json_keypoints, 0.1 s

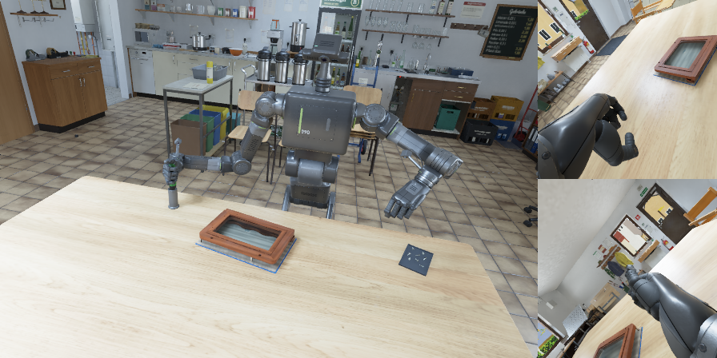R 319 -493 185, 48 88 5, 86 -48 18, 0, tips 54 100 77, 22 55 81, 5 49 78, -12 47 77, -30 50 78. L 432 307 226, -12 -13 -98, -78 63 1, 13, tips 17 -27 106, 18 -67 107, 7 -44 74, -10 -40 66, -21 -39 59. Base. Camera 1392 79 779, -87 -17 -45, -23 97 7
{"right": {"points": [261.3, -598.1, 178.3, 310.1, -488.1, 183.1, 327.2, -497.7, 186.7], "thumb": [53.8, 99.9, 77.5], "index": [22.3, 54.5, 80.8], "middle": [5.2, 48.7, 78.0], "ring": [-11.9, 47.1, 76.8], "little": [-29.6, 49.8, 77.7]}, "left": {"points": [446.3, 323.1, 344.1, 419.3, 317.7, 226.1, 445.3, 296.8, 225.8], "thumb": [17.0, -27.0, 106.0], "index": [17.8, -66.9, 107.3], "middle": [6.5, -43.8, 73.9], "ring": [-9.7, -40.2, 65.9], "little": [-20.8, -38.9, 59.5]}, "base": [0.0, 0.0, 0.000]}

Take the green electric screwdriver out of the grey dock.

{"right": {"points": [263.3, -599.4, 186.5, 312.1, -489.5, 193.0, 329.4, -499.2, 196.1], "index": [22.3, 54.1, 78.4], "middle": [5.2, 47.7, 74.0], "ring": [-11.9, 46.3, 73.9], "little": [-28.6, 48.8, 76.7]}, "left": {"points": [446.4, 323.8, 343.8, 419.2, 318.3, 225.9, 445.3, 297.4, 225.6], "thumb": [16.9, -26.8, 106.0], "index": [17.7, -67.0, 107.3], "middle": [6.6, -43.4, 73.5], "ring": [-9.8, -40.1, 65.3], "little": [-20.7, -38.9, 59.5]}, "base": [0.0, -0.2, 0.000]}
